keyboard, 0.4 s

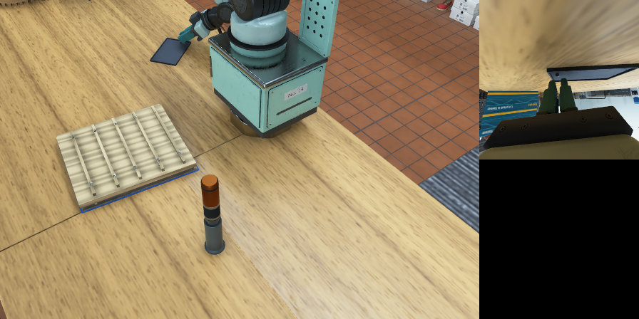R -203 878 1429, -75 61 25, -23 11 -97, 10. Camera 912, 0 73 69, 100 1 0

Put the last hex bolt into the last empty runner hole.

> f7
